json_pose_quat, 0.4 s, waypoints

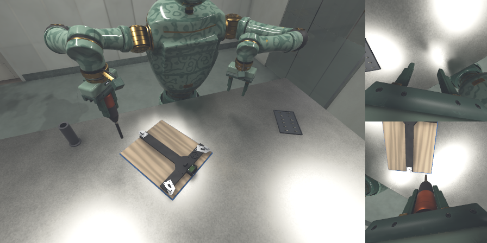R 512 -404 232, 0 0 -100, 76 -64 0, 36. L 439 128 122, 0 0 -100, -77 -64 0, 59. Base. Camera 999 -325 643, -64 22 -73, 32 95 0
{"right": {"position": [0.512, -0.404, 0.232], "rotation": [0.001, 0.907, 0.422, 0.001], "gripper": 0.036}, "left": {"position": [0.439, 0.128, 0.122], "rotation": [0.001, -0.906, 0.424, -0.001], "gripper": 0.059}, "base": [0.000, 0.000, 0.000]}

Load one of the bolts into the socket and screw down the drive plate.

{"right": {"position": [0.512, -0.402, 0.234], "rotation": [0.001, 0.907, 0.422, 0.000], "gripper": 0.026}, "left": {"position": [0.440, 0.130, 0.121], "rotation": [0.000, -0.906, 0.423, -0.001]}, "base": [0.001, 0.024, 0.146]}
